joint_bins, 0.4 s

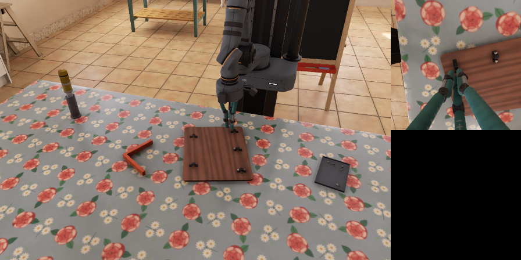R joints 15 -13 11 146 1 29 25, 417 -28 46, -2 6 -100, 67 75 3, 10. Torso joints 647. Base. Camera 1396 147 766, -76 -25 -60, -31 95 -1

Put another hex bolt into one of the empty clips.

126 129 138 132 135 110 131 15 128 128 128 128
